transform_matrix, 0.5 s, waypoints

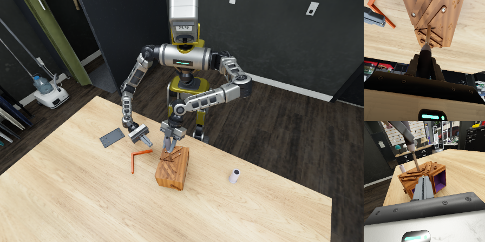R 533 -87 170, 50 86 -8, 86 -50 0, 2. L 580 44 266, 52 -17 -84, 31 95 0, 29. Base. Camera 969 240 1000, -60 -18 -78, -25 97 -3
right matrix: 0.046 0.864 0.501 0.533 0.071 -0.503 0.862 -0.087 0.996 -0.004 -0.084 0.170; gripper: 0.002
left matrix: -0.796 0.311 0.519 0.580 0.263 0.950 -0.167 0.044 -0.545 0.004 -0.838 0.266; gripper: 0.029
base: 0.000 0.000 0.000

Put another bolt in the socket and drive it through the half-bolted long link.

right matrix: 0.046 0.864 0.501 0.534 0.071 -0.503 0.862 -0.087 0.996 -0.004 -0.085 0.169; gripper: 0.000
left matrix: -0.803 0.289 0.522 0.581 0.244 0.957 -0.154 0.044 -0.544 0.004 -0.839 0.283; gripper: 0.020
